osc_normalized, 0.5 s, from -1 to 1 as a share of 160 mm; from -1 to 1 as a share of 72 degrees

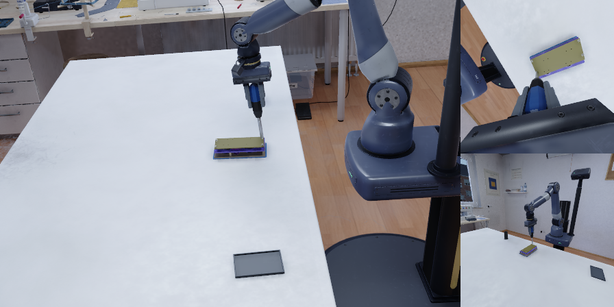R 429 -123 155, -9 8 -99, 98 -16 -11, 28. Base. Camera 447 1427 900, 4 -86 -51, -100 0 -8

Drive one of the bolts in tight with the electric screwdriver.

[-0.002, 0.002, -0.034, 0.000, 0.000, 0.000, 1.00, 0.000, 0.000, 0.000]
